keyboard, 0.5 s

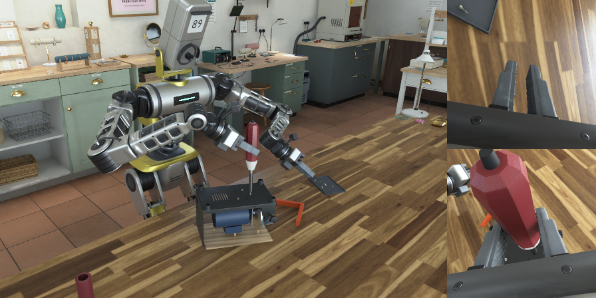R 87 447 1095, 77 57 28, 34 0 -94, 33. L 334 661 1365, 76 63 -14, 26 -49 -83, 14. Base. Camera 1531, 0 38 93, 100 0 0

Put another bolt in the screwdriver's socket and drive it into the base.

R> a2 f10 s2 x10 L> d58 f23 w44 k8 q25 j23 x3
